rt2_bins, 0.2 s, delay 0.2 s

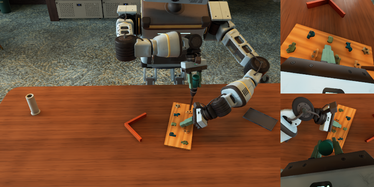R 425 82 195, 40 11 -91, 26 -96 0, 33. L 517 26 23, -12 -75 -65, -99 17 -1, 0. Base. Camera 1350 -199 893, -78 1 -63, 2 100 0

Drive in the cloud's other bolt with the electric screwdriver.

0 128 128 128 128 128 128 255 128 128 128 128 128 128 255 128 128 128
